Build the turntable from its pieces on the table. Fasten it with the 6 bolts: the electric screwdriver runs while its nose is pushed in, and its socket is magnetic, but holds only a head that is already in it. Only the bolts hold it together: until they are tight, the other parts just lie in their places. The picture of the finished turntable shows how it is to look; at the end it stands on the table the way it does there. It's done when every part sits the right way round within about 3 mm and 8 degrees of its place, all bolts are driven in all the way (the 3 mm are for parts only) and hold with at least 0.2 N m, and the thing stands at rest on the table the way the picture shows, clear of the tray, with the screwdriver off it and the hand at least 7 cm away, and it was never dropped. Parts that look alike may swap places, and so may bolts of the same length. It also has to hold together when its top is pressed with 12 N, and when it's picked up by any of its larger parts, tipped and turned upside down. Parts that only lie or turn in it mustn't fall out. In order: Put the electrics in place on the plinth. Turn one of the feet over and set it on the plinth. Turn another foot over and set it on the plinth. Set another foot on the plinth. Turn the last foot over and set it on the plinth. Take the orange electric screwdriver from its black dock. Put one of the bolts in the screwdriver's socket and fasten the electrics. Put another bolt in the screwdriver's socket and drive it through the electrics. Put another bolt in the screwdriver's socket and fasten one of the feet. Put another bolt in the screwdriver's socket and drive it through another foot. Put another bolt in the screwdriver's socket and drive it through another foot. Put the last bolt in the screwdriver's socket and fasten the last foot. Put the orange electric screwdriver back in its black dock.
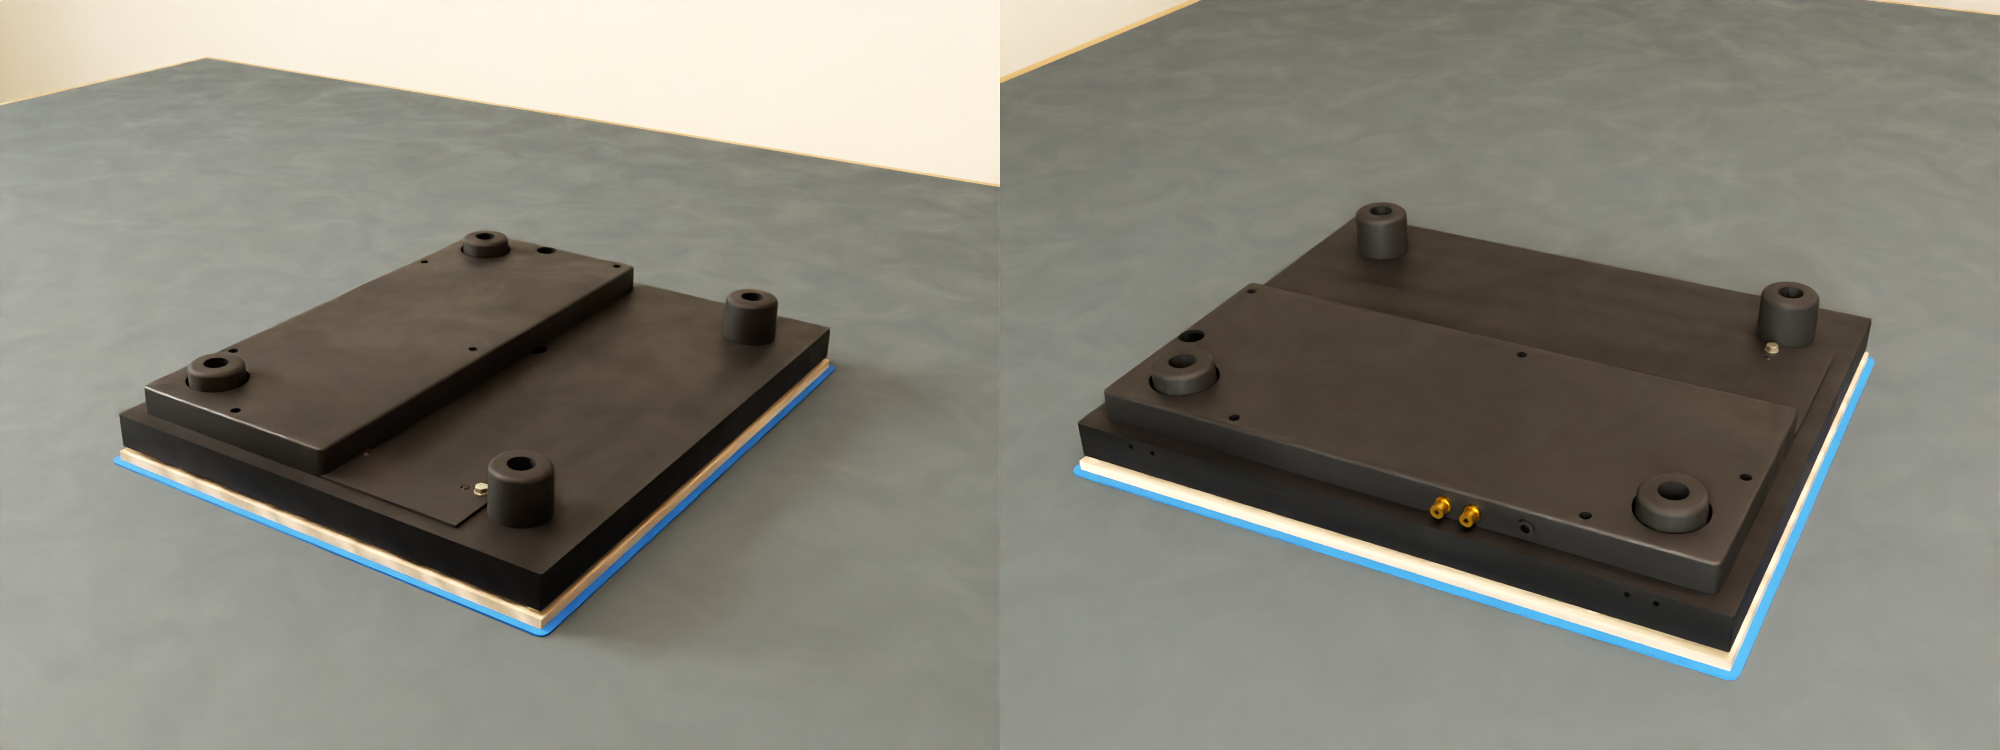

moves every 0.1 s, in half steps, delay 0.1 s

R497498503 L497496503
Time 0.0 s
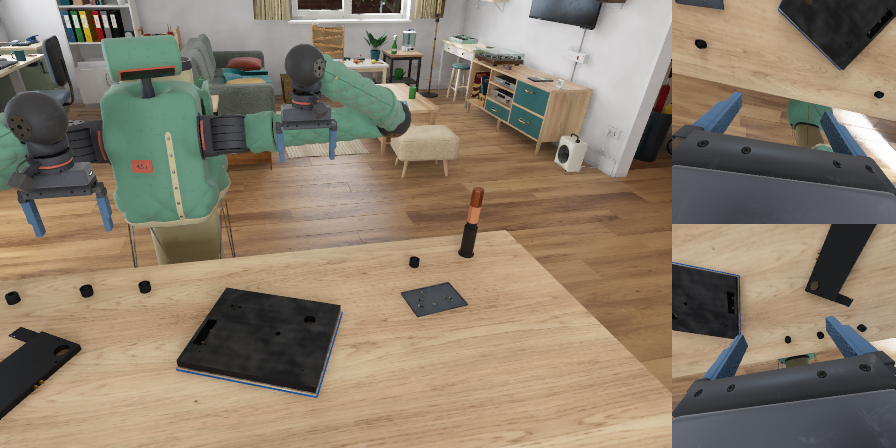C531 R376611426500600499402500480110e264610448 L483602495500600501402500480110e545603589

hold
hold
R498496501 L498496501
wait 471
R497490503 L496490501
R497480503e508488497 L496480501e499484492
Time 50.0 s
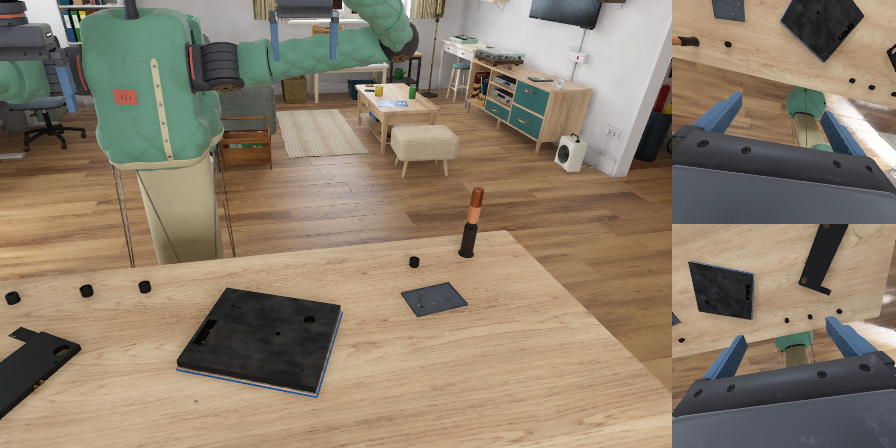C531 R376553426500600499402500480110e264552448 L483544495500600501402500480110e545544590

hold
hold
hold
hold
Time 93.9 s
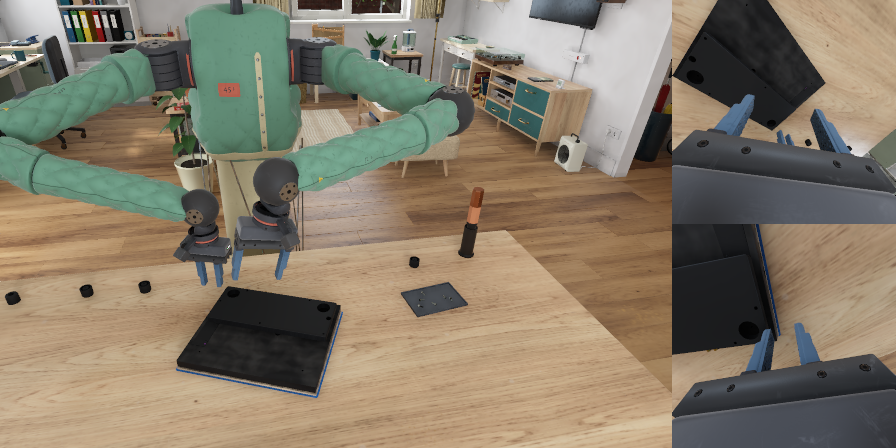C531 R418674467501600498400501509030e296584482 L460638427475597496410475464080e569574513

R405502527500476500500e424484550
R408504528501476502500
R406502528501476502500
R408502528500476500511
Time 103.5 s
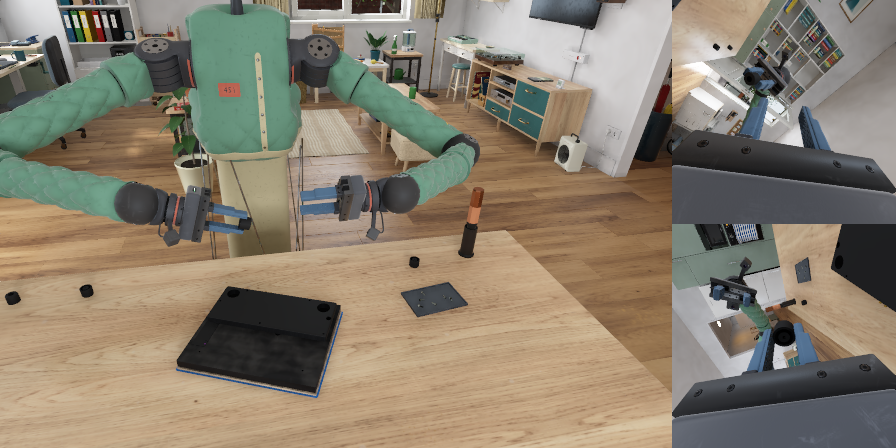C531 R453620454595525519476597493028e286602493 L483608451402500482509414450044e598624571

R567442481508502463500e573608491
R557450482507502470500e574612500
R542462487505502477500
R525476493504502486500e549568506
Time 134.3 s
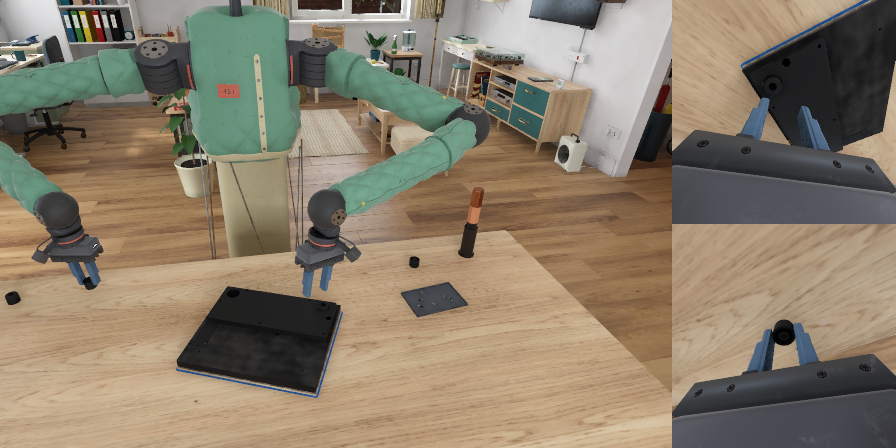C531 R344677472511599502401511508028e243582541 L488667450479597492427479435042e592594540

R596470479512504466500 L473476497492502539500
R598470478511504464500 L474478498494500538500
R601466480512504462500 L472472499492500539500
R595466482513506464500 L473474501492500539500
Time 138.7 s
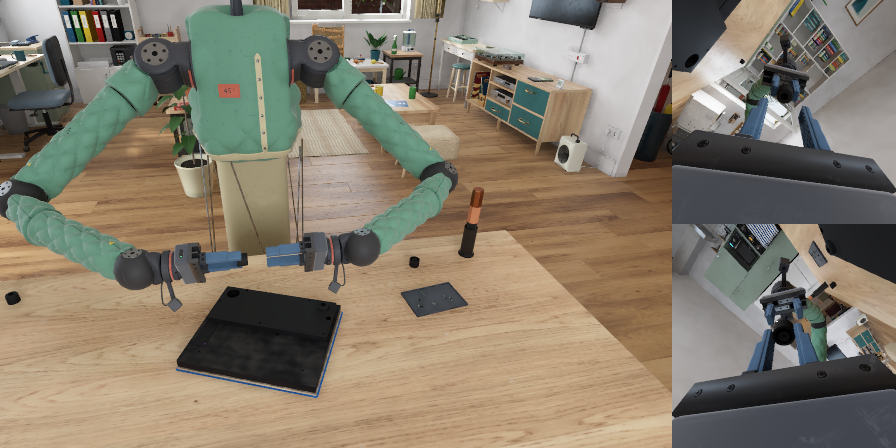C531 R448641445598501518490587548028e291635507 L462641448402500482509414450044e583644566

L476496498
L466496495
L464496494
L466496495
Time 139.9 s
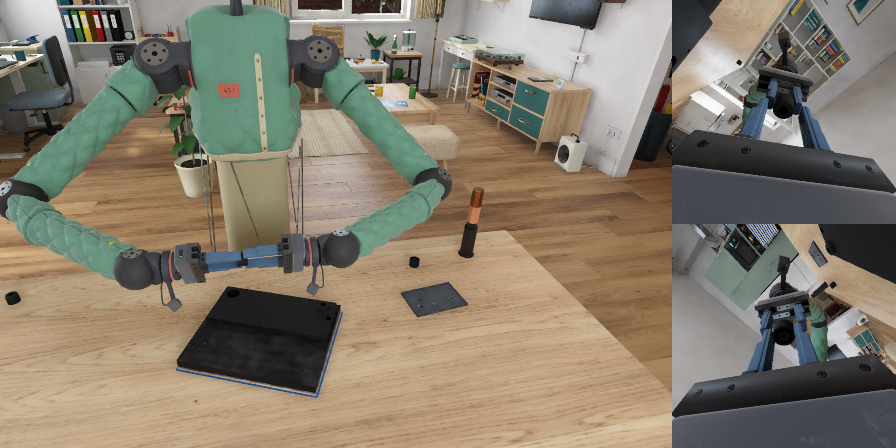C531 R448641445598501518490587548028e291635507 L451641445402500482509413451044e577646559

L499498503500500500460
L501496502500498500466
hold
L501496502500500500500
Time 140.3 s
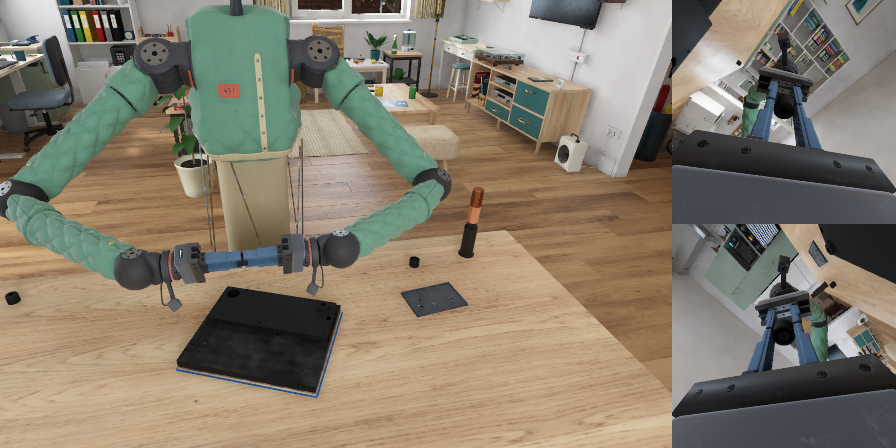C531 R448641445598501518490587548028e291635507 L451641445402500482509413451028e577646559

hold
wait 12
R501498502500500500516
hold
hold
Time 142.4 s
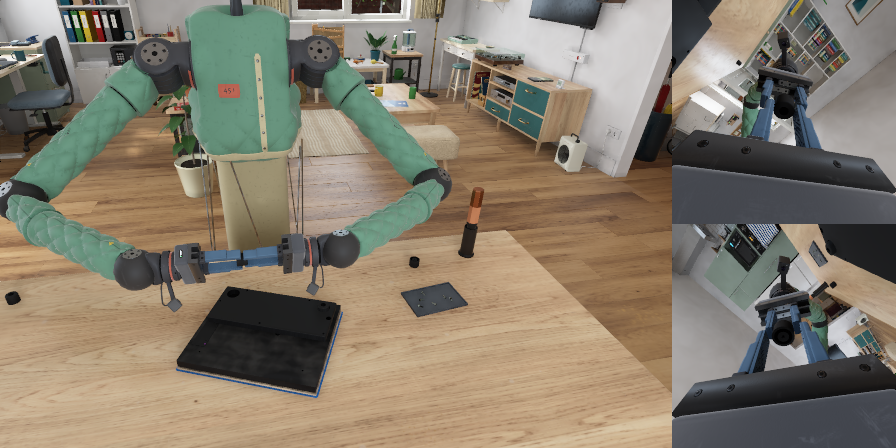C531 R447641445598501518491587548044e290635507 L451641445402500482509413451028e578646560

R466500499501502502500 L519504493502500487500
R449504499502504506500 L524510485504500480500
R436508503506508511500 L524516477505500471500e523432458
R422514506508512518500 L524520472507500466500
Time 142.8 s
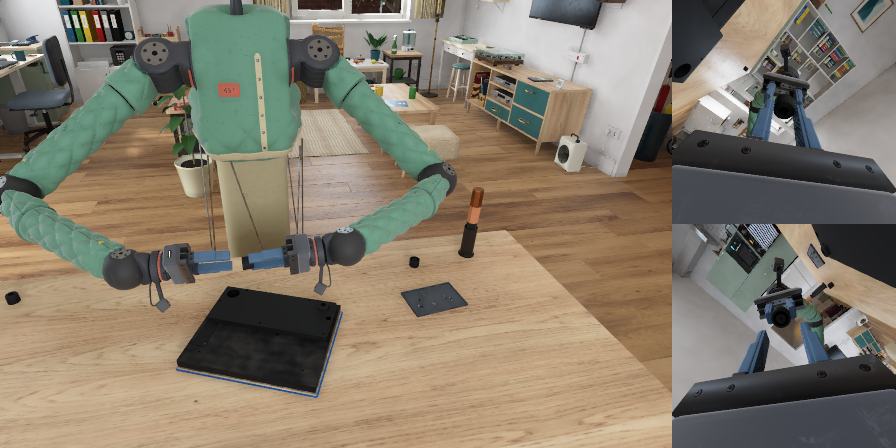C531 R439642444599503516489586550044e282630511 L455643443402512482499414449028e583636555

R415520511512514523500 L523520469508500461500
R407524511514518527500e426426532 L525522468507500459500
R403524513514520527500 L526522465507500459500
R399522514514520529500 L529520467508500461500
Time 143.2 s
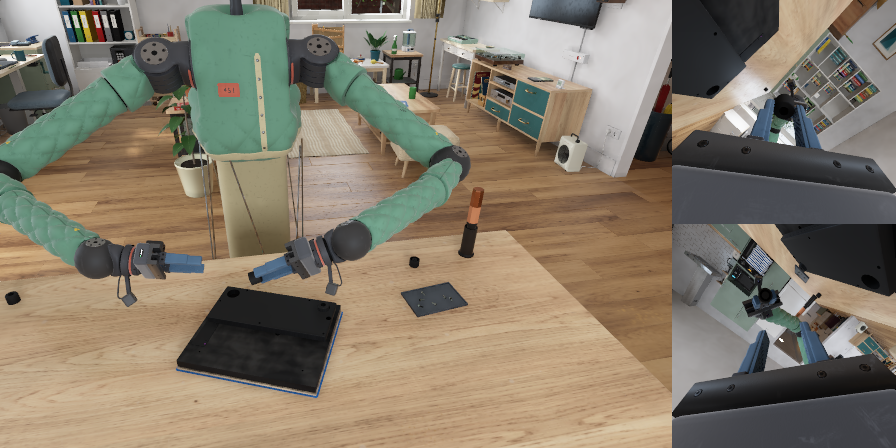C531 R420647446598519505482579559044e265615520 L460648436409538483477420445028e586619545

R400524516514518529500 L527518467508500461500
R400524516515518531500e447416536 L529520467507500459500e483432440
R404524516514518529500 L527520469508500461500
R404524516512518530500 L527518469508500461500
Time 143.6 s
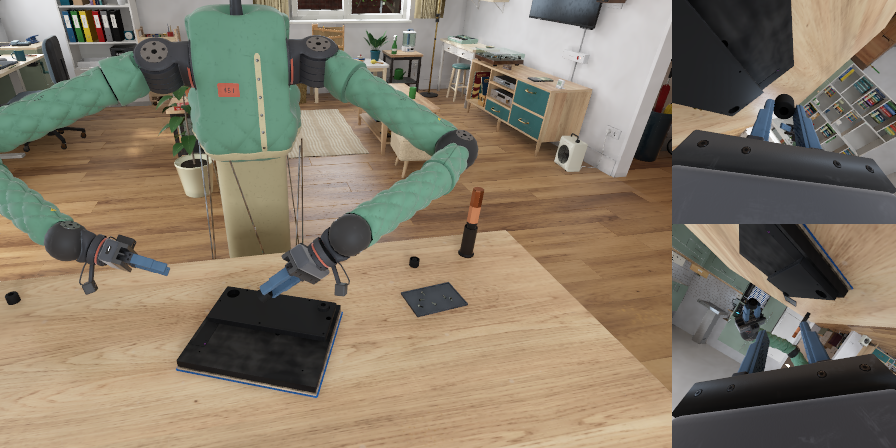C531 R399652449592539495475567570044e252597529 L466653428423563486456433440028e585605535

R400526518513520531500 L527518469507500459500
R405522518514518529500 L527518467507500459500
R402520517514520529500 L529518467508500461500e456452441
R404522516515520531500 L529516469508500461500
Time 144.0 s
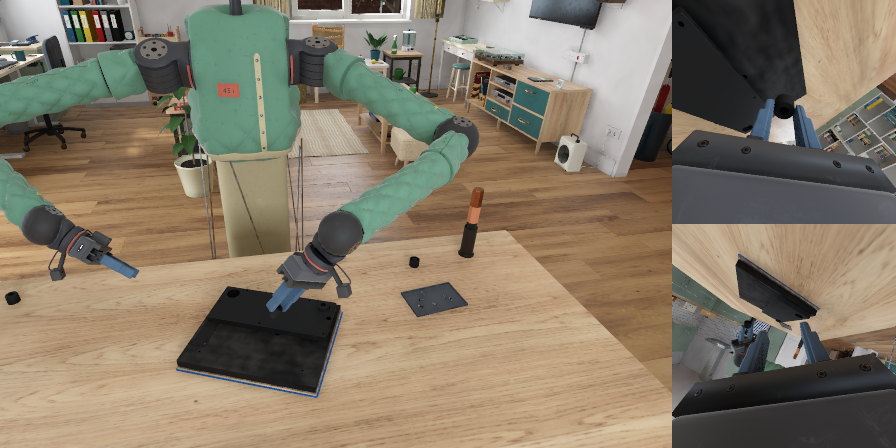C531 R378658452580558487473554580044e244585540 L471657421444582491439452437028e578594525

R402520517515518531500 L531514468506500462500
R401520520515518531500 L531514466505500460500
R401522520514520529504 L529514469507500459500
R398522518514520529500 L530514471508500461500
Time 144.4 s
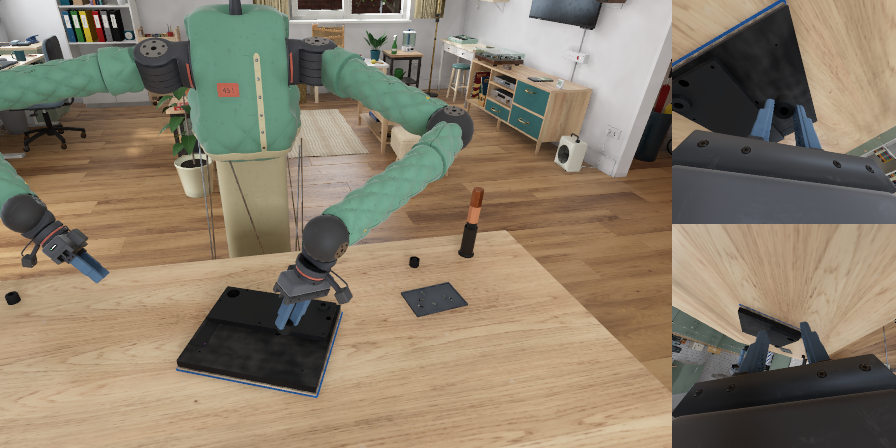C531 R357662456564575484475540588044e239577551 L477661414469595495429473435028e570585515

R396524517515520531500 L530514471506500464500e435472446
R396522517515520531500 L528512476506500468500
R397520519514518529500 L521506480503500473500
R395518522515518531500 L512502487502500482500
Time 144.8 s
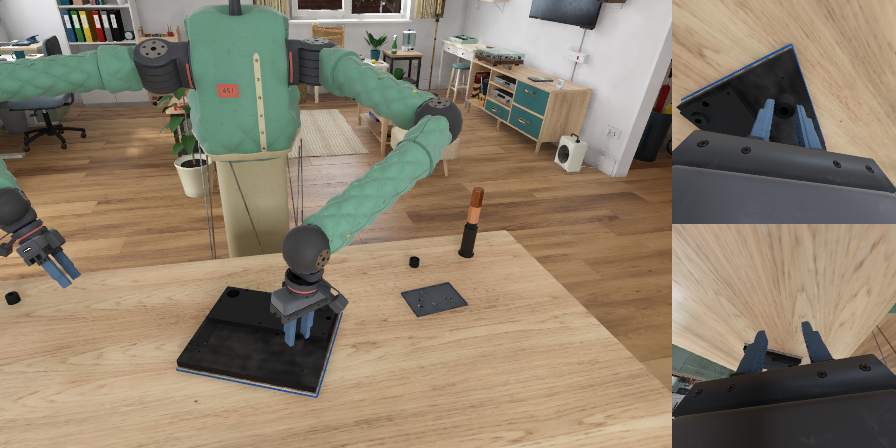C531 R332668459541590485483524596048e236572559 L483664407495600500425497434028e560579507

R400516524515518531500 L506500494501500491500
R400518524514520529500
R402520522514520529500
R401520520514518529500 L501498504500500500500
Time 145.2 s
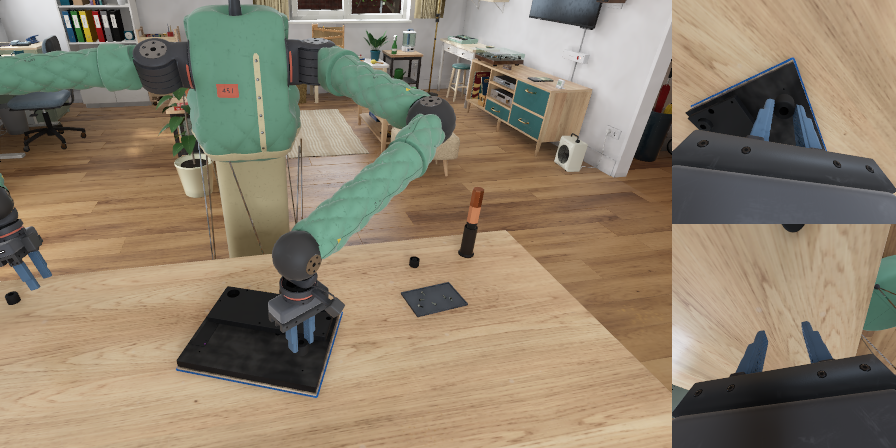C531 R310673463520598491493511599048e234569565 L484665406499600501425500434028e558579505

R405516520514518529500
R417514518511516526500 L501496502
R433510515509512520500 L501496502
R459504510506508513500
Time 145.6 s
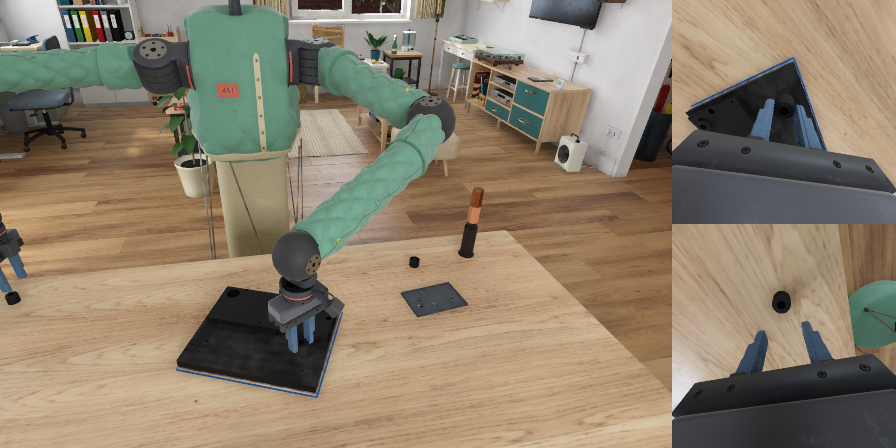C531 R294676466503600497503503600048e234567567 L484665406500600501425500434028e558579505

R479500505503504508500
R491498503501502504500
hold
hold
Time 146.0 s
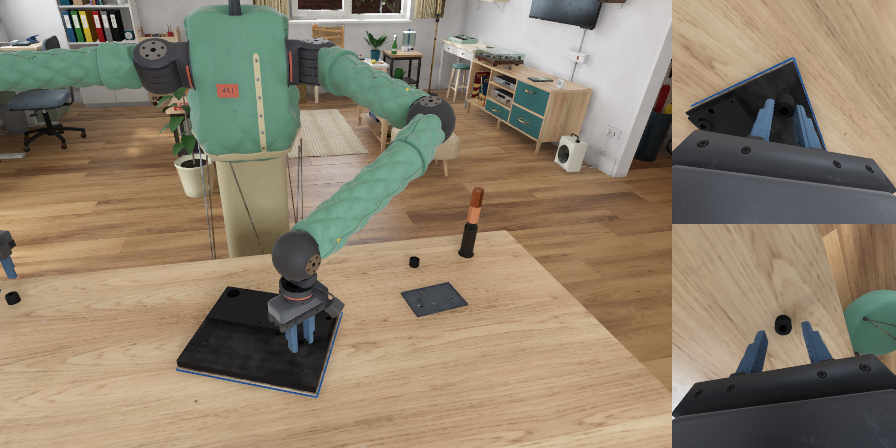C531 R289677467499600500506500600048e234567567 L484665406499600501425500434028e558579505

hold
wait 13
L501500502
L503506501
L503514501
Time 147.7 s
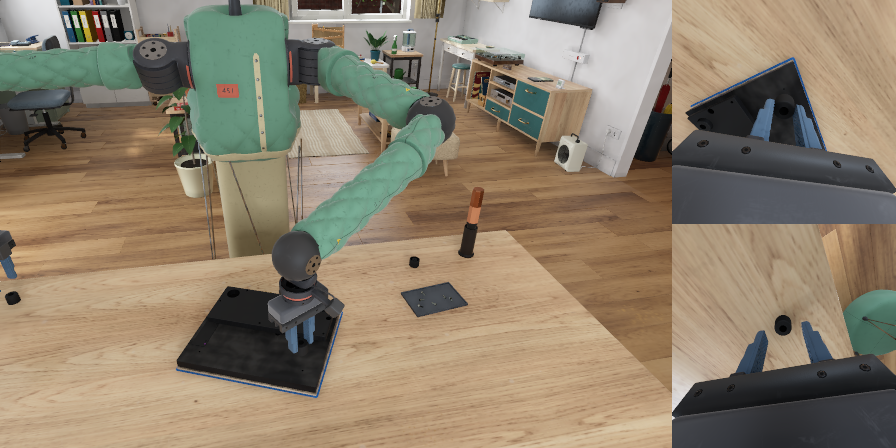C531 R290677467499600500506500600048e234567567 L484666406499600501425500434028e558579505

L503528503501500497500
L503540501
L500544500501500497500
L502538499e469524485
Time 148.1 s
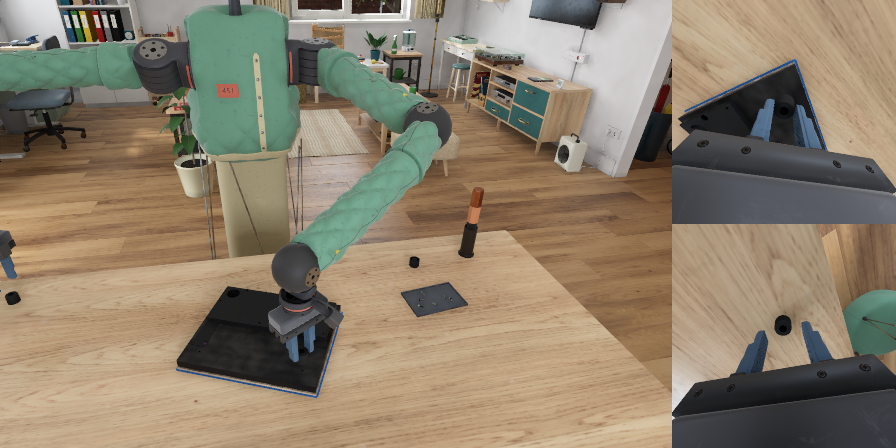C531 R290677467499600500506500600048e234567567 L484675405501600503425503434028e555584504

L503528503
L501518504500500500500
L501514504
L501506502
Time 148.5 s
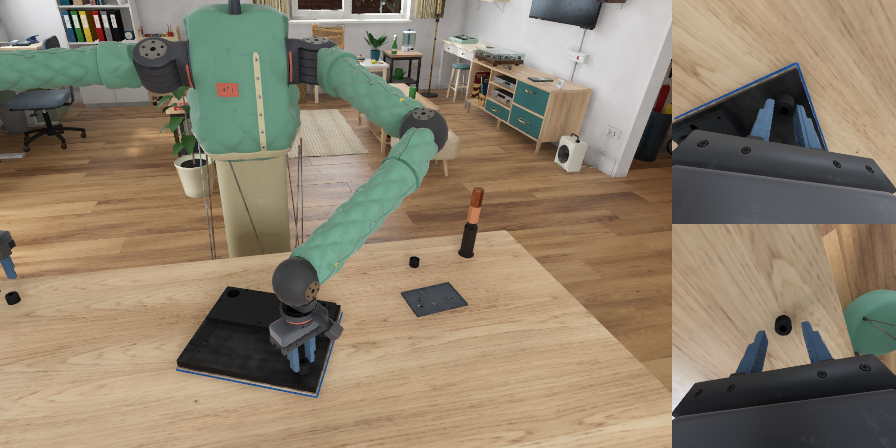C531 R290677467499600500506500600048e234567567 L484679405501600503425503434028e554586504

L501502502
L501500504
hold
hold
hold
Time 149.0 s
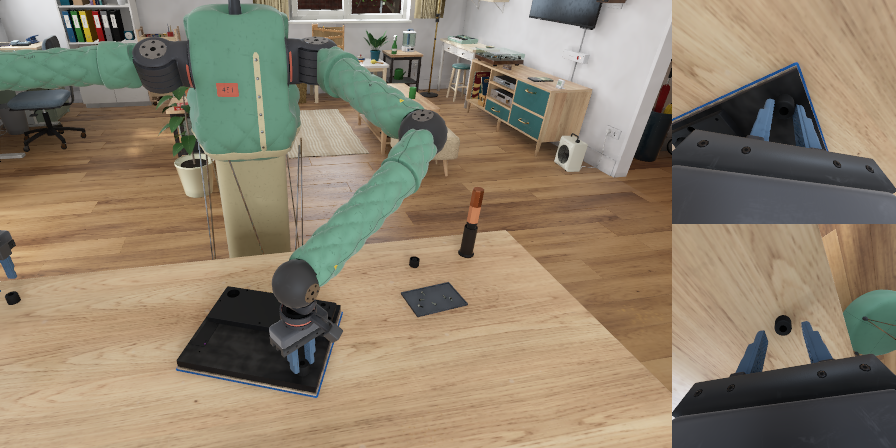C531 R290677467499600500506500600048e234567567 L484680405501600503425503434028e554586504

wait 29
L501498502500500500514
hold
hold
hold
R503500501 L501494502
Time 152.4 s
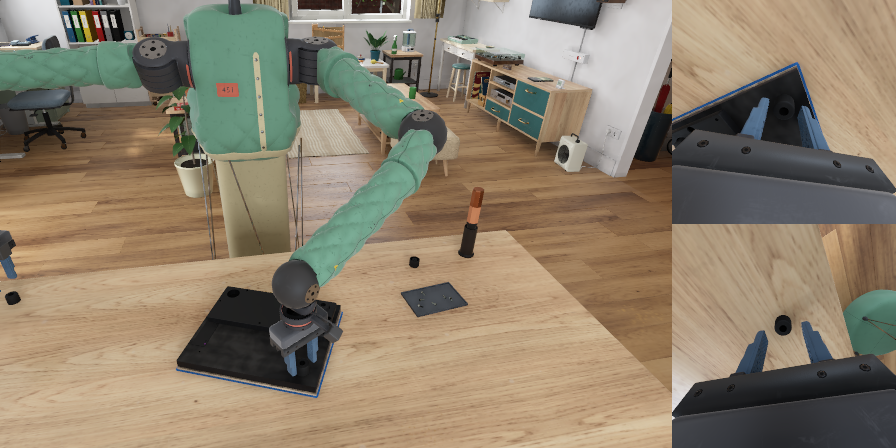C531 R290677467499600500506500600048e234567567 L484680405501600503425503434042e554586504

R504504501 L501486502
R508512499 L501474502
R513522500 L501460502
R513528500 L501456502
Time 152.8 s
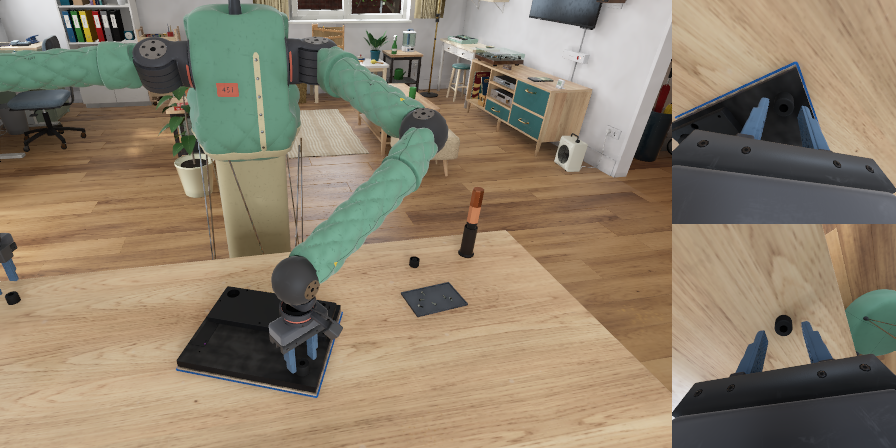C531 R291680467499600500506500600048e234568565 L484676405501600503425503434042e555584504

R508526499 L501464502
R503520501 L503478503e486492490
R501512502 L503490503
R501504502
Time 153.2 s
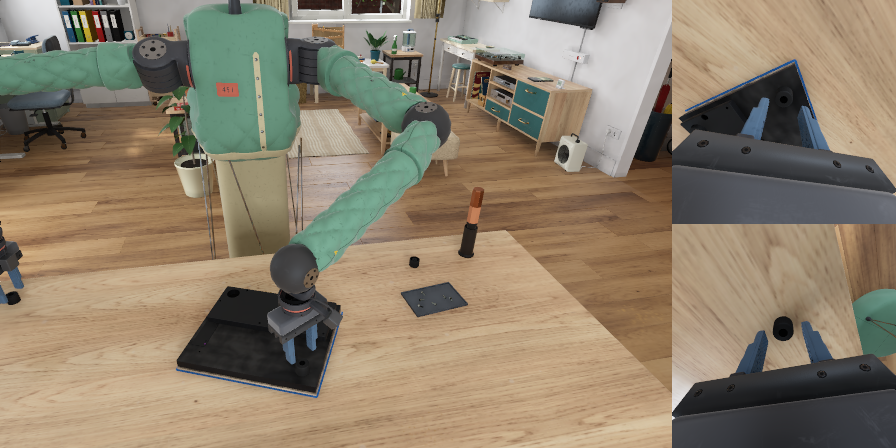C531 R292685466499600500506500600048e235570563 L484671405501600503425503434042e555581504

hold
R503496501500500500460
R503496501500500500460
R501496502498500501460
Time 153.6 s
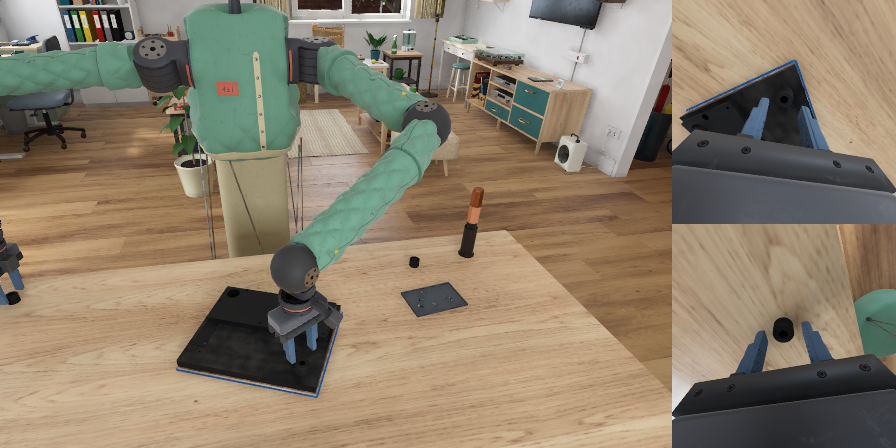C531 R292685466499600500506500600034e235570562 L484671405501600503425503434042e555581504

R501496502498500501466
hold
hold
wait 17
R501494502 L505498509
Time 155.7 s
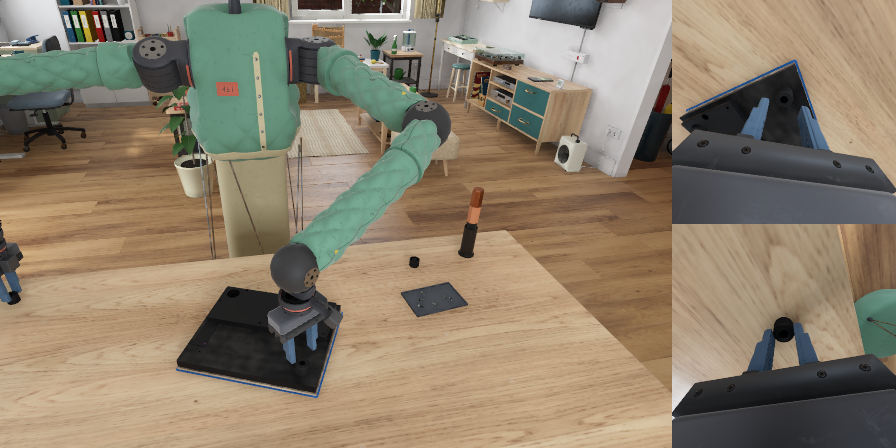C531 R292685466498600499506501600028e235570563 L484671405501600503425503434042e555581504

R501488502 L510498518500498500500
R507478502500498500500 L521500531500496500500
R515470499500494500500 L533502546500494500500
R529466492500488500500 L544502561500492500500
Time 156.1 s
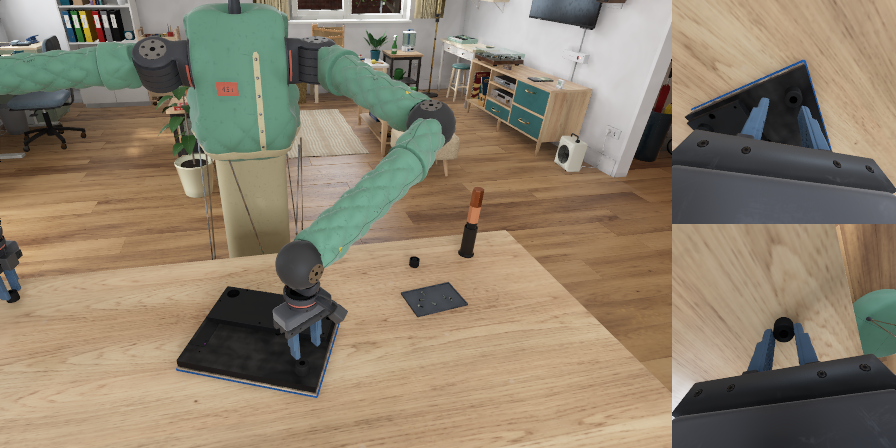C531 R293682466499600499504501600028e235569563 L488671411502600503427503432042e561581508

R547468484500482500500 L552502571500490500500e554500538
R570474476501474502500 L557504578500488500500
R585482470500468500500 L555504578500488500500
R595486469500464500500e528538422 L557502580500488500500e559498554
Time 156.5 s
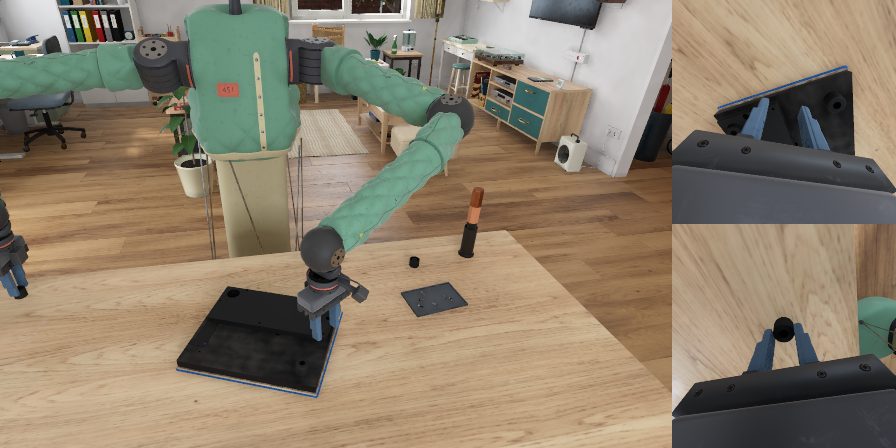C531 R306677461499600499486501599028e237574556 L499672426502600502432503426042e576580519

R595486469500464500500 L555500578501490502500
R595482469500462500500 L557500578501488502500
R592486472500462500500 L555502580500488500500
R592488472500464500500e539532419 L557502578500488500500e550496559
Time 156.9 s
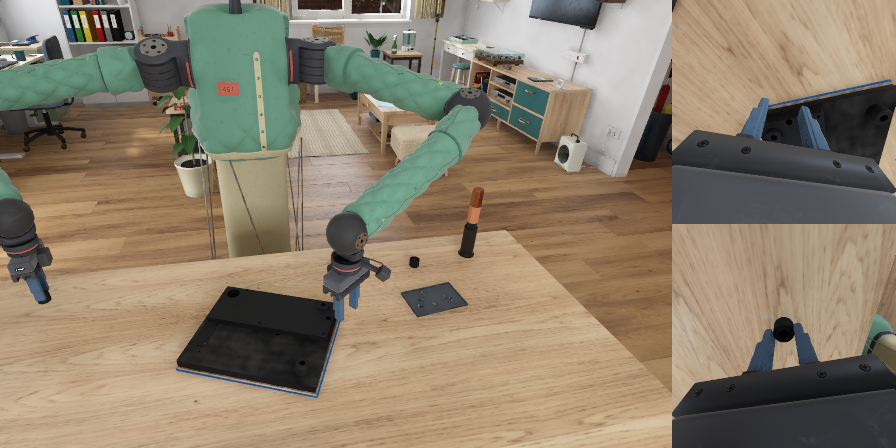C531 R326675454499600499460500592028e243581542 L511673443501600502439502421042e589579533

R595488473500464500500 L559502579500490500500
R597486468500462500500 L559502579501490502500
R596484466500462500500 L557502578501488502500
R596486465500464500500 L557504580500488500500e540498567
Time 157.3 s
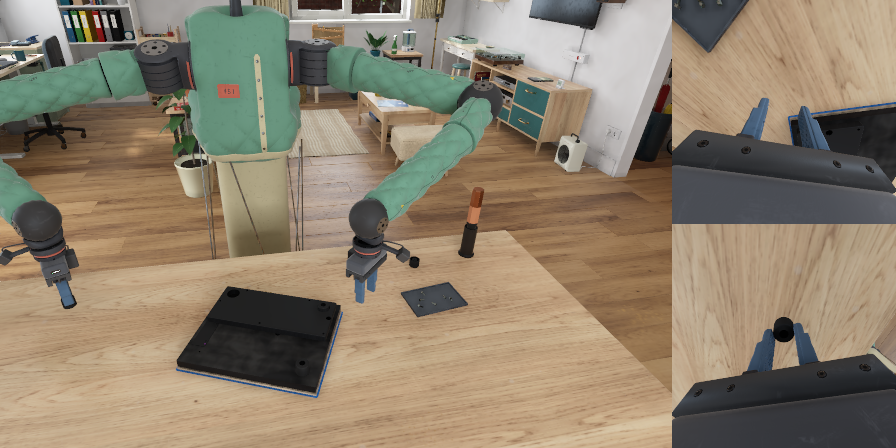C531 R346673447499600499437500577028e252586526 L523674459500600502445501416042e601578549

R596486465497464499500 L560502581500488500506
R594488467497464499500 L557502578500488500500
R597488468500462500500 L558504581500488500500
R598488466500462500500e577518416 L557504580500490500500e533496577
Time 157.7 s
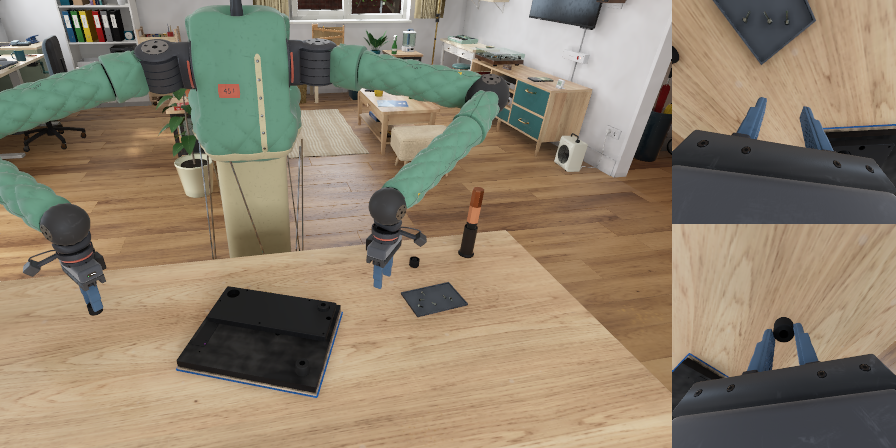C531 R366670440499600499418500557028e264591510 L535675475500600501453501412048e610577568

R596488466500464500500 L557504578501490502500
R596486465498462501500 L557502580500488500500
R593488470498464501500 L555502578500488500500
R593486470499464498500 L553500579500488500500
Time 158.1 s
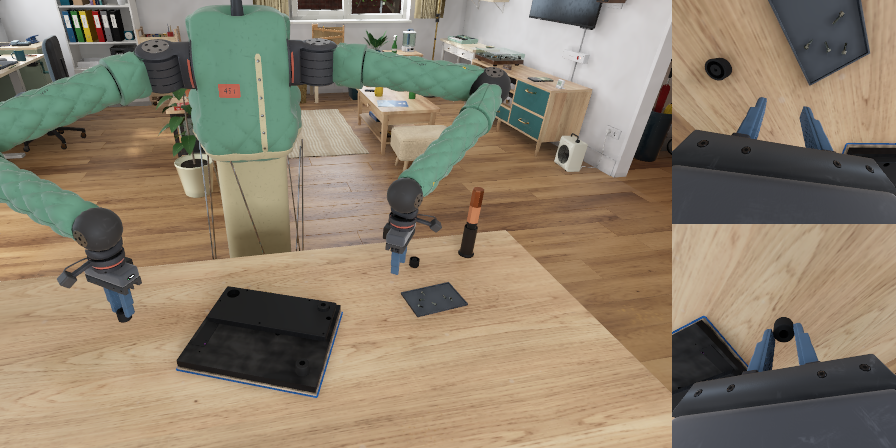C531 R389668431500600498405500530028e279593496 L548676494499600501461501408048e617576587

R595486469499462498500 L553502579500490500500
R589488469500464500500 L544502565500492500500e512492564
R591488468500464500500 L537502553500492500500
R590488467498464501500 L523500534500494500500
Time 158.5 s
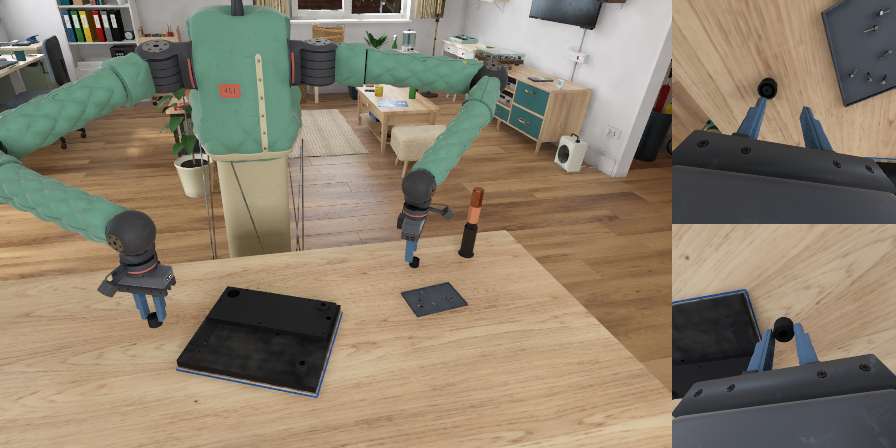C531 R406666425500600499400500507028e296595484 L557677506499600500467500406048e620575605

R588488467497464499500 L511498519
R574490474499470498500e579498460 L503496508
R560490479499476498500
R538490489500484500500
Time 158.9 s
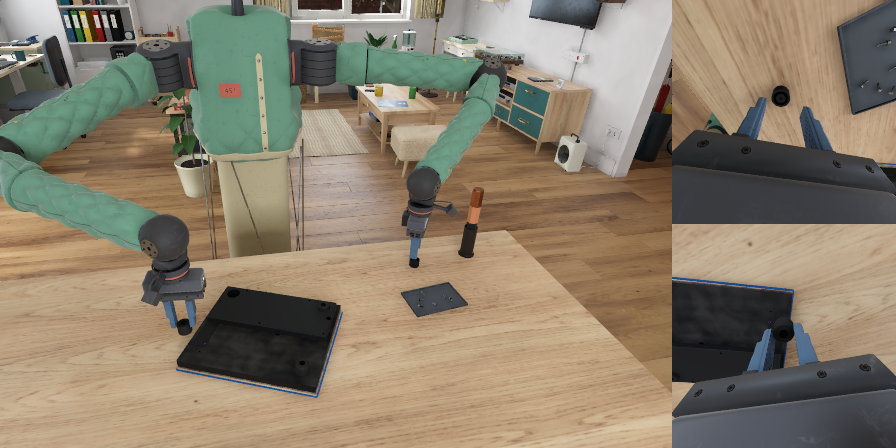C531 R423664419501600498401500484028e310594476 L559677508499600500468500405048e620574608

R521494495500490500500 L497498503
hold
R501498502
R499498503
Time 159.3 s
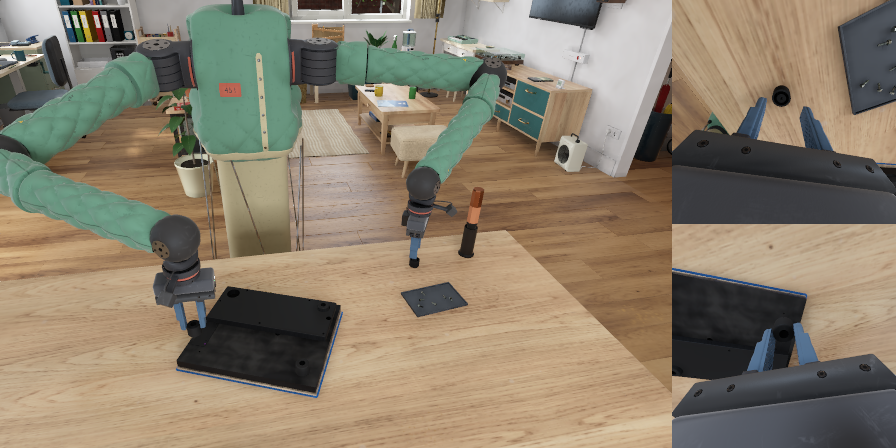C531 R426664418500600499402500480028e313594474 L559678508499600500468500405048e620574608

hold
hold
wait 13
R498500501
R498506501
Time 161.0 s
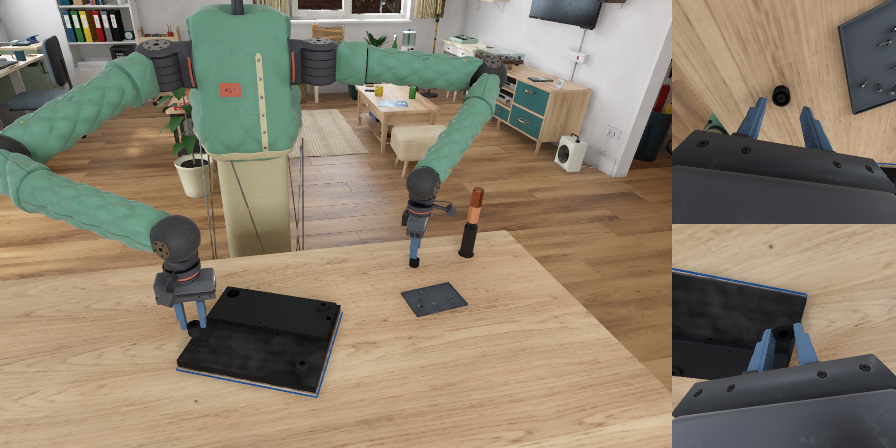C531 R426664418500600499402500480028e313594474 L559678508499600501468500405048e620574608

R498516501
R498532501
R498544501
R500546500
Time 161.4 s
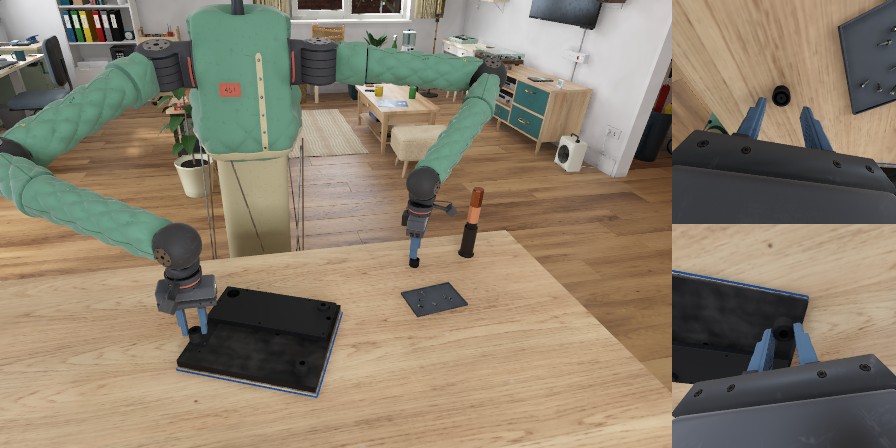C531 R426671418500600499402500480028e314597475 L559678508499600501468500405048e620574608

R498540501
R498528501
R498518501
R499508503
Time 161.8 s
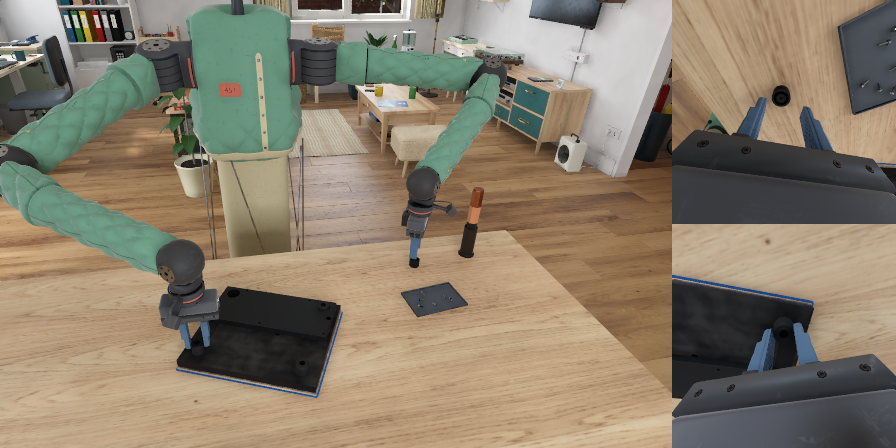C531 R426678418500600499402500480028e316601475 L559678508499600501468500405048e620574608

R497506503
hold
R497500503
hold
hold
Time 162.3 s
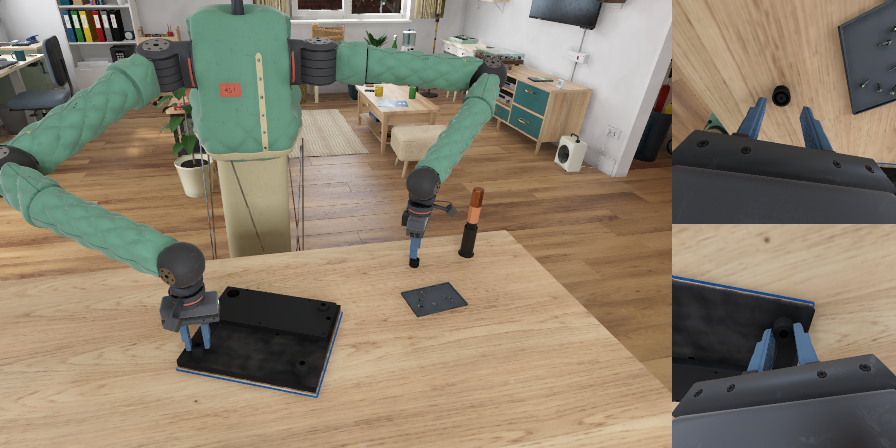C531 R426679418500600498402500480028e315601475 L559678508499600501468500405048e620574608

hold
R499500504
hold
hold
hold
hold
hold
R497500503
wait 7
R495500504
hold
R495500504
hold
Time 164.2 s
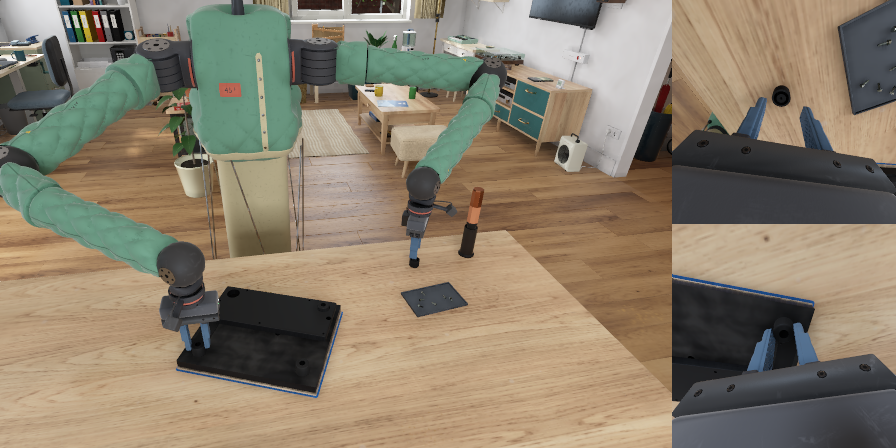C531 R426679418501600498402500480028e315601475 L559678508499600501468500405048e620574608

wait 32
R497500503500500500515
hold
hold
hold
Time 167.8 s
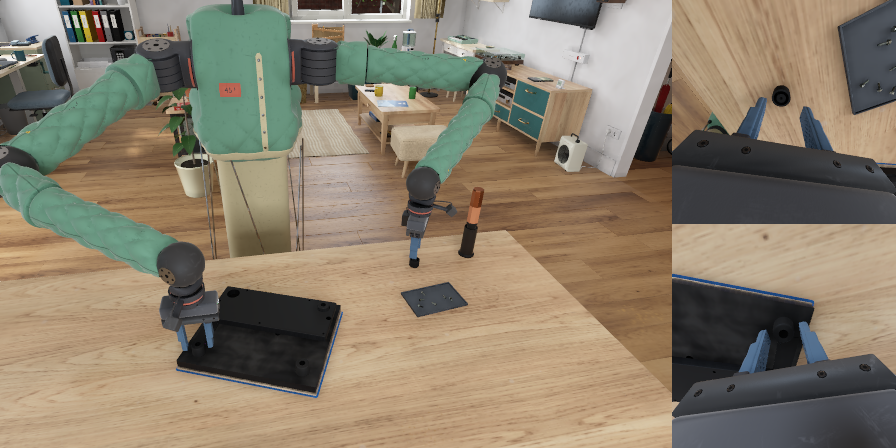C531 R426679419501600499402500480043e315601476 L559678508499600501468500405048e620574608

R498494501 L499498503
R498488501 L501504502
R499478503 L501512504
R499464503 L502524506
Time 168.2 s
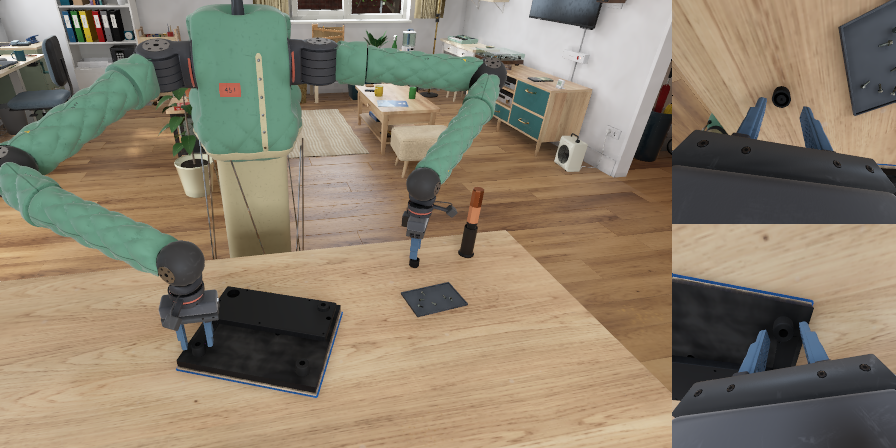C531 R426676419500600498402500480043e315600475 L559680508499600501468500405048e620574608

R498456501 L502530506
R498464501 L501528504
R499476503 L499522503
R497488503 L499514503
